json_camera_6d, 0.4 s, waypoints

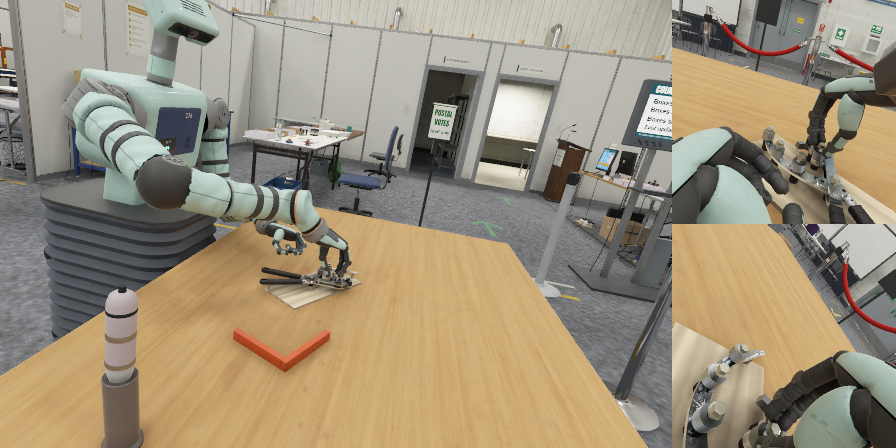R -7 118 951, -4 95 31, 95 -7 31, 13, tips 13 27 104, 20 52 106, 6 52 105. L -116 83 996, 20 76 -62, -94 -3 -34, 4, tips 15 -27 90, 15 -52 91, 5 -36 62. Base. Camera 449, 14 -94 -30
{"right": {"position": [-0.007, 0.118, 0.951], "rotation": [-0.316, -0.309, 0.897, 0.948, -0.067, 0.311], "gripper": 0.013, "thumb": [0.013, 0.027, 0.104], "index": [0.020, 0.052, 0.106], "middle": [0.006, 0.052, 0.105]}, "left": {"position": [-0.116, 0.083, 0.996], "rotation": [0.277, -0.648, -0.709, -0.940, -0.031, -0.339], "gripper": 0.004, "thumb": [0.015, -0.027, 0.090], "index": [0.015, -0.052, 0.091], "middle": [0.005, -0.036, 0.062]}, "base": [0.000, 0.000, 0.000]}

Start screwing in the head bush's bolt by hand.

{"right": {"position": [-0.005, 0.117, 0.947], "rotation": [-0.863, -0.186, 0.470, 0.505, -0.258, 0.824], "gripper": 0.013, "thumb": [0.013, 0.027, 0.105], "index": [0.020, 0.052, 0.106], "middle": [0.006, 0.052, 0.105]}, "left": {"position": [-0.116, 0.083, 0.996], "rotation": [0.277, -0.648, -0.709, -0.940, -0.031, -0.339], "gripper": 0.004, "thumb": [0.015, -0.027, 0.090], "index": [0.015, -0.052, 0.091], "middle": [0.005, -0.036, 0.062]}, "base": [0.000, 0.000, 0.000]}
